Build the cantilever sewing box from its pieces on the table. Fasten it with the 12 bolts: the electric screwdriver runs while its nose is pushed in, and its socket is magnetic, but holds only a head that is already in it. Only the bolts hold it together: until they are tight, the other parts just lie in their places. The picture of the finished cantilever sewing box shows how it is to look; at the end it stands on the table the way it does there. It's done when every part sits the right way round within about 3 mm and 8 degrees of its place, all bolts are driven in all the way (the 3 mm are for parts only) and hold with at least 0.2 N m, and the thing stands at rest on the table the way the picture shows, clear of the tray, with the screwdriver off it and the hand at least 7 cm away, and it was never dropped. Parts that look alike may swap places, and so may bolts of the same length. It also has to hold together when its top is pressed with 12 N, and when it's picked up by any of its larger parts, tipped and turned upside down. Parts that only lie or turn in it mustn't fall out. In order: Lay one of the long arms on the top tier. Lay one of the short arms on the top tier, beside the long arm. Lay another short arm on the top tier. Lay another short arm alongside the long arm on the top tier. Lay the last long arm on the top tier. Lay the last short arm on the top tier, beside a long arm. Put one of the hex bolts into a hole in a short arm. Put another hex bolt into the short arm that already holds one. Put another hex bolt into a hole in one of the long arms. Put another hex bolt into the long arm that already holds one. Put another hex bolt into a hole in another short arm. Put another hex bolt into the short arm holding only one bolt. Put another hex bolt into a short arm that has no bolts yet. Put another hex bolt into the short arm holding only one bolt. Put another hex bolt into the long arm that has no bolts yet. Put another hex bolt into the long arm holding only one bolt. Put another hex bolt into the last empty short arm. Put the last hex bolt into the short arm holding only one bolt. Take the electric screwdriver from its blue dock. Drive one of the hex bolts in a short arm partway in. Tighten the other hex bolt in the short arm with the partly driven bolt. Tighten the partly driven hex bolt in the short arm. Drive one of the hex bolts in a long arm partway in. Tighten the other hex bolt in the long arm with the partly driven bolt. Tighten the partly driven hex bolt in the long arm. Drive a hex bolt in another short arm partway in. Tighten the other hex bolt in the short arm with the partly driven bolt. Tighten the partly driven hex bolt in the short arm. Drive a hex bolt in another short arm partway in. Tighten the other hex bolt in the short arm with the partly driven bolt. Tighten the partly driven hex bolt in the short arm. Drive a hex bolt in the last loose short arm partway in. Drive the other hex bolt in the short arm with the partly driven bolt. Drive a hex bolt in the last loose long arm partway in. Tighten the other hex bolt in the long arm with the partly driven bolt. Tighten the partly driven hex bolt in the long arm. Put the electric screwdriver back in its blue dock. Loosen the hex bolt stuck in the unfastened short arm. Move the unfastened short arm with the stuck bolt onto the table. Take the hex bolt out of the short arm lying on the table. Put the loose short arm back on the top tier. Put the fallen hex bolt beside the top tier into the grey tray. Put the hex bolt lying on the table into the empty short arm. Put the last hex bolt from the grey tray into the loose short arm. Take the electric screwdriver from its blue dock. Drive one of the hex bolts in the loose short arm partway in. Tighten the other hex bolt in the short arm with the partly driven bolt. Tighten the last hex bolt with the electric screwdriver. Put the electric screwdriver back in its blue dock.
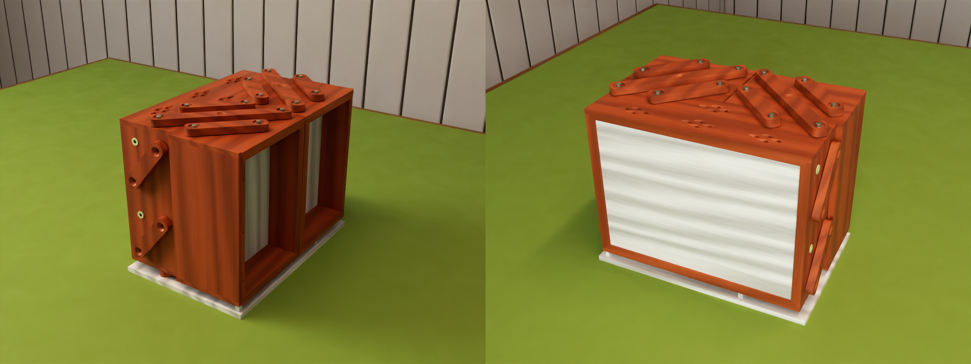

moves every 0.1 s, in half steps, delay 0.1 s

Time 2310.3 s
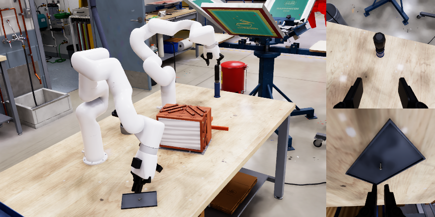C523 R458712540467588467570500428012e418592615 L571659803516588544594501465062e453600779

L539512567506470497500
L525516548504480498500
L513516527
L505510512
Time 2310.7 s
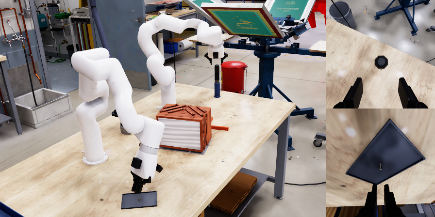C523 R458712540467588467570500428012e418592615 L577661815508587549599501483062e466592775

hold
hold
L502500498
hold
hold
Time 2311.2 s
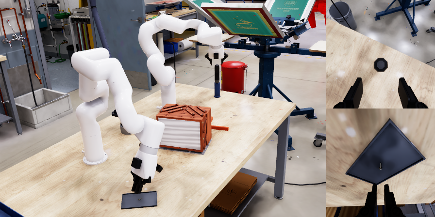C523 R458712540467588467570500428012e418592615 L578662815508586550598501483062e467592775

L500500500
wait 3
R500498500
R500492500
R500484500
R500476500502500498500
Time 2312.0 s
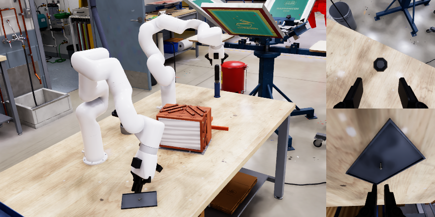C523 R458712540467588467570500428012e417592615 L578662815508586550598501483062e467592775

R502472500506500495514
R500476500513500487500
R500486502522500478500
R498492498526500473500
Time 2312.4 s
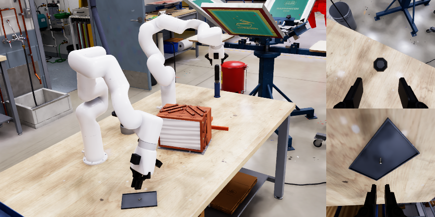C523 R458707541471591471570500428019e413590617 L578662815508586550598501482062e467592775

R502496500527500471500
R500500500527500469500
R500502500527500469500
R500504500527500471500
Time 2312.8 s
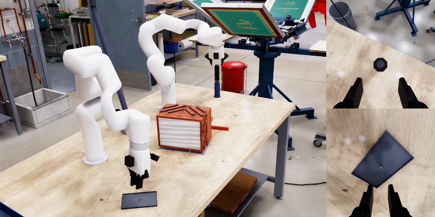C523 R458706541489599489570500428026e409589617 L578662815508586550598501483062e467592775

R500504498529500471500
R498506500529500471500
R500504502529500469500
R500504502527500469500
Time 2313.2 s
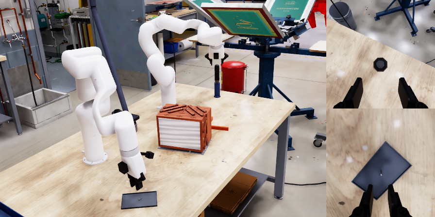C523 R458707541509599509569500428026e409590614 L578662815508586550598501483062e467592775

R500506500527500471500
R500506500529500471500
R500504500529500469500
R498506498529502469500
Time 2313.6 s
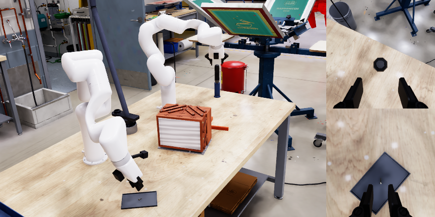C523 R458708541529592527570499428026e411592607 L578662815508586550598501483062e467591775

R500508500529500471500
R500510500529500471500
R498512500529500471500
R496512500527500471500
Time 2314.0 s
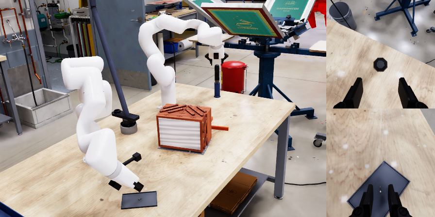C523 R458709541547577544569499428026e412597597 L578662815508586550598501483062e467591775

R498516502529500471500
R498522500527500471500
R498530500524500476500
R500534500517500484500
